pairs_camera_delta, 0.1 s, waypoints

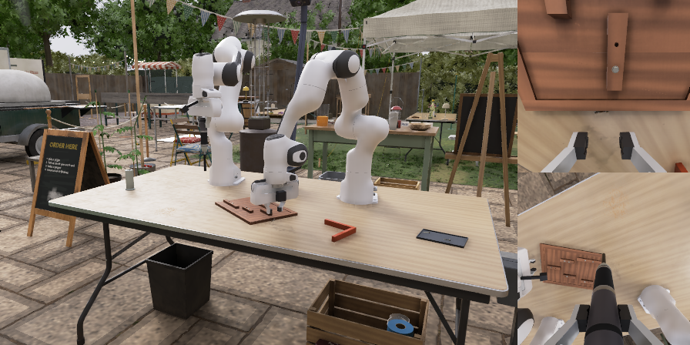R -228 -199 1634, -1 98 20, -66 -15 73, 30. L 62 142 1513, 0 98 21, 86 -11 51, 34. Camera 511, 0 -98 -21

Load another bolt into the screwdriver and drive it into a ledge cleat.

R: position x=+0 y=-1 z=+0 grip=-30 | L: position x=+0 y=-1 z=+0 rotation rx=-0.1 ry=+0.0 rz=+0.0
